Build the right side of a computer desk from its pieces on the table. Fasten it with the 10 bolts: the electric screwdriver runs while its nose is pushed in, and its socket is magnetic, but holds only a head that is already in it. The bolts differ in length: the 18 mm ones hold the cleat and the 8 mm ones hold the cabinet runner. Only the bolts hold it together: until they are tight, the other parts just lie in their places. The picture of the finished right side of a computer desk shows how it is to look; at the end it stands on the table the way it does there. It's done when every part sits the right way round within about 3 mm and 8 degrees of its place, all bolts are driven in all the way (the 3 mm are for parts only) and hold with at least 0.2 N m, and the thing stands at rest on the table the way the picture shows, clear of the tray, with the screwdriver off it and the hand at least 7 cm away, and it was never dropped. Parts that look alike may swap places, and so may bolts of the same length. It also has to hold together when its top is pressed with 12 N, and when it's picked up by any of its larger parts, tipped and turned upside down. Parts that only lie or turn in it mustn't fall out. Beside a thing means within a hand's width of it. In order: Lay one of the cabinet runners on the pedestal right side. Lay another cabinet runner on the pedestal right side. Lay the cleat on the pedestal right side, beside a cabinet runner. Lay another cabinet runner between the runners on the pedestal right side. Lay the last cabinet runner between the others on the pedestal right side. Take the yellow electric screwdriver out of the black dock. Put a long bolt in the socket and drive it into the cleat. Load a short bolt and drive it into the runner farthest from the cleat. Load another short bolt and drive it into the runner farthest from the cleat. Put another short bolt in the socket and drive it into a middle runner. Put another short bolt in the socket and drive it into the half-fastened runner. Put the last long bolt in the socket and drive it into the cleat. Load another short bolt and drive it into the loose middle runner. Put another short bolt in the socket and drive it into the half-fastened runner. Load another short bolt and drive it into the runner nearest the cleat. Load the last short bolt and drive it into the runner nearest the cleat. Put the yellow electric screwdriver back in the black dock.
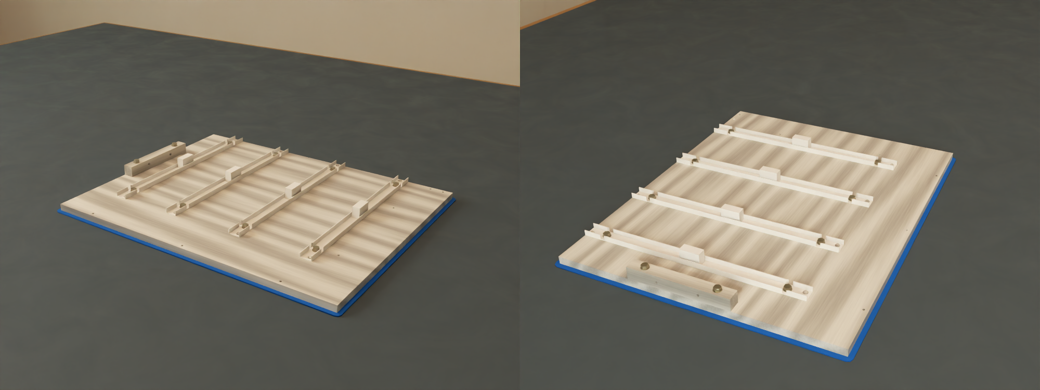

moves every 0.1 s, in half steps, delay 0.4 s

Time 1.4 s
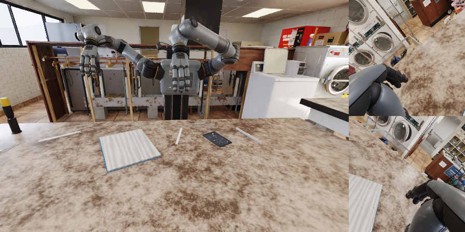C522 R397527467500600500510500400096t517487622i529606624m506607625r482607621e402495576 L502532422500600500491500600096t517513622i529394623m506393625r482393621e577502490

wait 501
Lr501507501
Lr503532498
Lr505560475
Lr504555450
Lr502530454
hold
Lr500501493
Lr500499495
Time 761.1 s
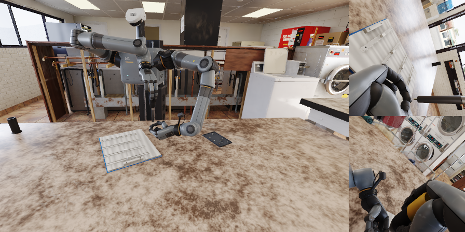C522 R473553451503600496534495406027t517527623i526570624m506570624r486542556e376488488 L473593451434491574568450554000t517460607i524451608m506456570r487459562e545518477

Ri500484495m499483493
Ri500484495m499483493
Ri500484495m499483493
Ri500484496m499483494
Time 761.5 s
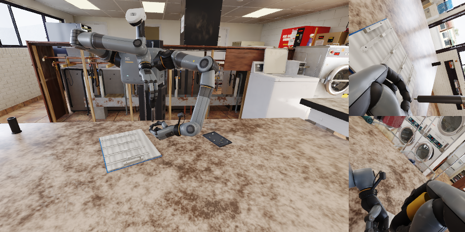C522 R473553451503600496534495406027t517527623i526570624m506570624r486542556e376488488 L473593451434491574568450554000t517460607i524451608m506456570r487459562e545518477

Ri500484496m499483494
Ri500484496m499483493
Ri500483495m499482493
Ri500483495m499482493
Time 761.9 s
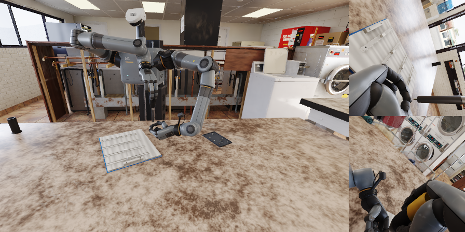C522 R473553451503600496534495406027t517527623i526570624m506570624r486542556e376488488 L473593451434491574568450554000t517460607i524451608m506456570r487459562e545518477

Ri500483495m499482493
Ri500484495m499482493
Ri500484495m499482493
Ri500484496m499482493
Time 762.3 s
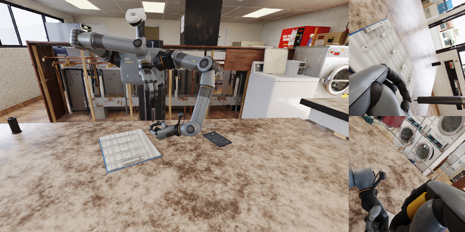C522 R473553451503600496534495406027t517527623i526570624m506570624r486542556e376488488 L473593451434491574568450554000t517460607i524451608m506456570r487459562e545518477

Ri500484496m499482493
Ri500484496m499482493
Ri500483495m499482493
Ri500483495m499482493
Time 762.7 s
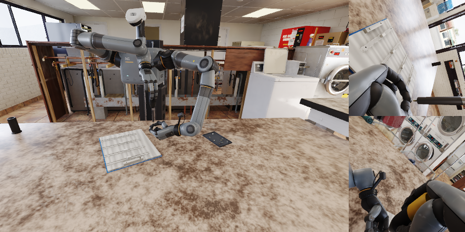C522 R473553451503600496534495406027t517527623i526570624m506570624r486542556e376488488 L473593451434491574568450554000t517460607i524451608m506456570r487459562e545518477

Ri500483495m499482493
Ri500484495m499482493
Ri500484495m499482493
Ri500484496m499482493
Ri500484496m499482493
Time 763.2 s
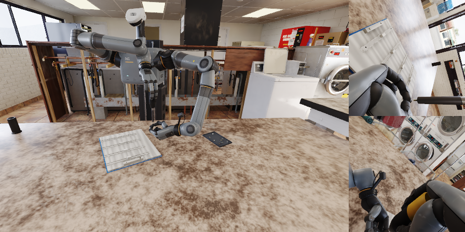C522 R473553451503600496534495406027t517527623i526570624m506570624r486542556e376488488 L473593451434491574568450554000t517460607i524451608m506456570r487459562e545518477

Ri500484496m499482493
Ri500483495m499482493
Ri500483495m499482493
Ri500484495m499482493
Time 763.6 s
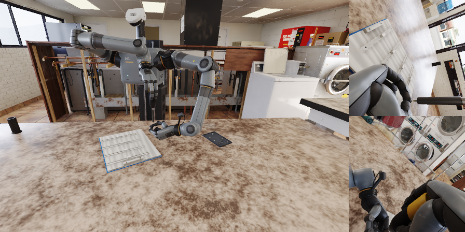C522 R473553451503600496534495406027t517527623i526570624m506570624r486542556e376488488 L473593451434491574568450554000t517460607i524451608m506456570r487459562e545518477

Ri500484496m499482493
Ri500484496m499482493
Ri500484496m499482493
Ri500483495m499482493
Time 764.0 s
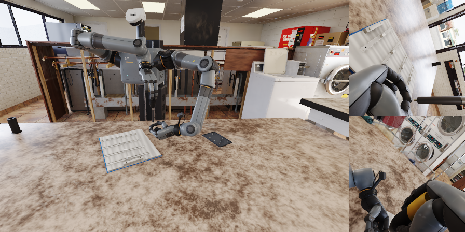C522 R473553451503600496534495406027t517527623i526570624m506570624r486542556e376488488 L473593451434491574568450554000t517460607i524451608m506456570r487459562e545518477

Ri500483495m499482493
Ri500483495m499482493
Ri500484495m499482493
Ri500484495m499482493
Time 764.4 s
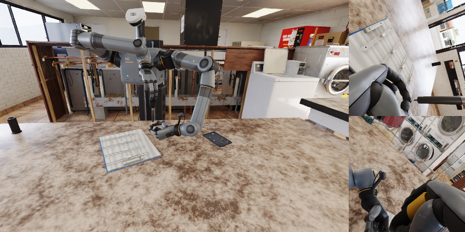C522 R473553451503600496534495406027t517527623i526570625m506570624r486542556e376488488 L473593451434491574568450554000t517460607i524451608m506456570r487459562e545518477

Ri500484496m499482493
Ri500484496m499482493
Ri500484496m499482493
Ri500483495m499482493
Ri500483495m499482493
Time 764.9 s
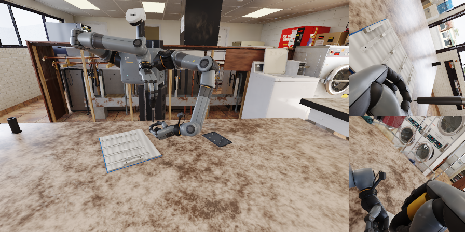C522 R473553451503600496534495406027t517527623i526570624m506570624r486542556e376488488 L473593451434491574568450554000t517460607i524451608m506456570r487459562e545518477

Ri500484495m499482493
R500494500i500484496m499482493 L505502494t500499500i500499500
R500490500i500484496m499482493 L514506480t500502500i500496500m500500502r500501502
R496486503i500484496m499482493 L531508468496500498500t500505500i501492500m500500504r500501504
R490486506i500483495m499482493 L551506460491498496500t500506500i501491500m500500505r500501504
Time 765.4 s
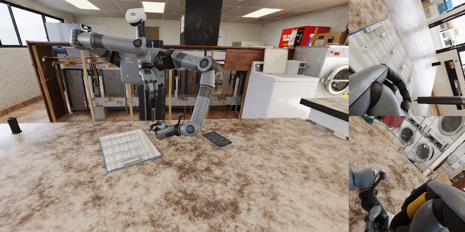C522 R473553451503600496534495406027t517527623i526570624m506570624r486542556e376488488 L473593451434491574568450554000t517460607i524451608m506456570r487459562e545518477

R481492511i500483495m499482493 L567504457486496491500m500500503e502494501
R470506516i500484495m499482493 L581504457482494487500i500497501
R462516519i500484496m499482493 L589502459477492484500
R462522519i500484496m499482493 L596502462475492483500
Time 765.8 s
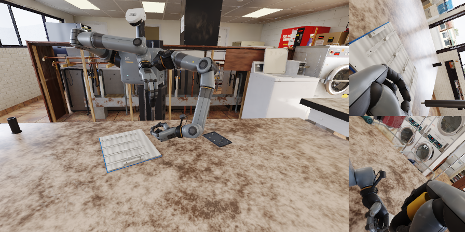C522 R472551452503600496534495406027t517527623i526570625m506570624r486542556e375487488 L478595445433493574567450555000t517463607i525445608m506456573r487460565e544519477

R461524521i500484496m499482493 L596502467474492481500
R459526520502500501500i500483495m499482493 L594502472472490480500
R455526520i500483495m499482493 L594502477471490477500
R454522518i500484495m499482493 L596502482470490474500
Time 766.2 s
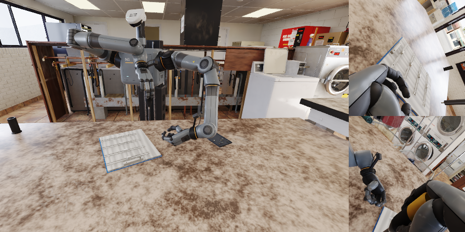C522 R466553455503600496534495406027t517527623i526570625m506570624r486542556e368488490 L496596436430511570559453566001t517466607i525441609m506456575r487460566e547517479

R454522518i500484495m499482493 L597502492467488473500
R457522519i500484496m499482493 L598504503464488469500
R461522521i500484496m499482493 L597504520463488466500
R461524521503500499500i500484496m499482493 L593504538462486464500
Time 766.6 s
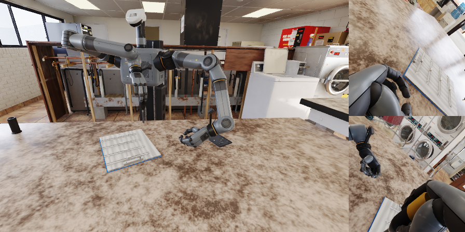C522 R456559459503600496534496406027t517527623i526570625m506570624r486542556e359490493 L518598429429537560546460579001t517466607i525441609m506456575r487460566e552513485

R465524517i500484495m499482493 L580506559463486462500
R473524514i500484495m499482493 L566504574466486461500e521432595
R482524509i500484495m499482493 L553508583467486462500
R488528506i500484496m499482493 L539514588470488465500
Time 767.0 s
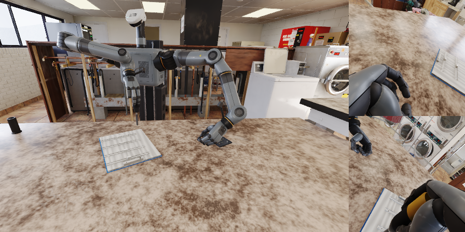C522 R447565463503600497534496406027t517527623i526570625m506570624r486542556e351492497 L540600431437567539530474592001t517466607i525441609m506456575r487460566e560503500

R495526502i500484496m499482493 L526526584478490472500e499466562
R499522502i500484496m499482493 L517534570485494477500
R500520500i500484496m499482493 L509542551490498484500e499496506
R500514500i500484495m499482492 L501538521495500493500
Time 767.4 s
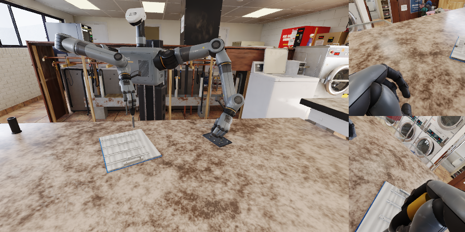C522 R442570465503600498534497406027t517527623i526570624m506570624r486542556e348493498 L553602444455588515516491598001t517466607i525441609m506456575r487460566e563493515

R500506500i500484495m499482492 L500528504
R500500500i500484495m499482493 L501512498
Ri500484496m499483493
R499498502i500484496m499483493 L500498500
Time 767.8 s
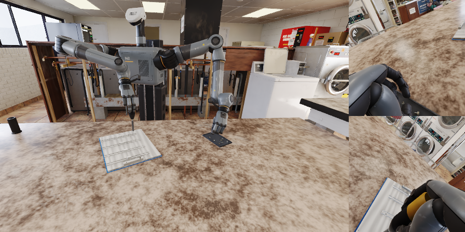C522 R441576466503600498534497406027t517527623i526570625m506570624r486542556e348497497 L557610460471596501509502600001t517466607i525441609m506456575r487460566e563489523

Ri500484496m499483493
Ri500484495m499483493
Ri500484495m499483493
Ri500484496m499483493
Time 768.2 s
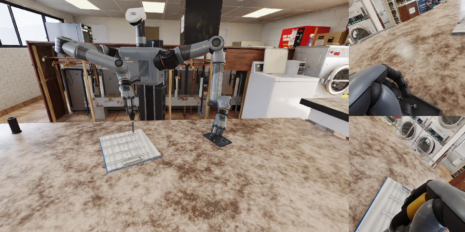C522 R441577465503600498534497406027t517527623i526570624m506570624r486542556e348497497 L558613460471596501510502600001t517466607i525441609m506456575r487460566e563490521

Ri500484496m499483493
Ri500484496m499483493
Ri500484495m499483493
Ri500484495m499483493
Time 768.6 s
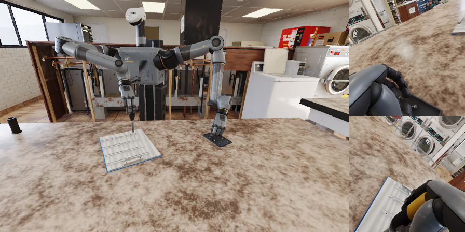C522 R441577465503600498534497406027t517527623i526570624m506570624r486542556e348497497 L558613460471596501510502600001t517466607i525441609m506456575r487460566e563490521

Ri500484495m499483493
Ri500484496m499483493
Ri500484496m499483493
Ri500484496m499483493
